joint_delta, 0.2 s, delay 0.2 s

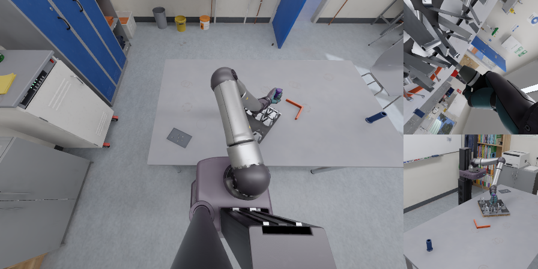R joints -13 79 -43 95 51 -43 -73, 574 -356 166, -2 -100 -8, 99 -1 -11, 0, tips 35 64 103, 20 37 69, 5 35 69, -9 31 65, -22 30 62. Torso joints 744. Base. Camera 2 155 846, 41 1 -91, 1 -100 0

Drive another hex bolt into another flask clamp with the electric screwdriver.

R498509500496510495493500t499502499i500508489m499509491r499510491l500509486 B500500500
